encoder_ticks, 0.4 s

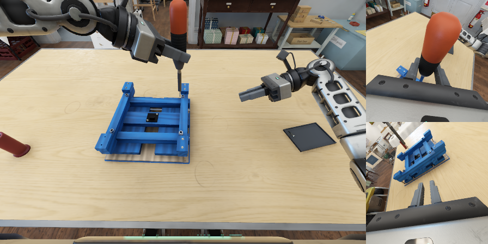R joints 36 40 -19 76 -73 91 -55, 486 -208 122, 0 90 -44, 94 -16 -31, 16. L joints 110 46 -106 113 -70 23 -8, 468 5 280, 33 -81 -49, -93 -38 0, 36. Torso joints 348. Base. Head 0 52. Camera 115 0 453, 61 0 -79, 0 -100 0
2454,2499,1834,2917,1223,3082,1417,16,3296,2574,846,3338,1246,2315,1952,36,348,0,0,2048,2049,2640

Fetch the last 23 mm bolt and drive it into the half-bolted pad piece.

2465,2621,1788,2987,1136,3121,1624,16,3199,2775,966,3402,1425,2462,1671,26,348,0,0,2048,2049,2640
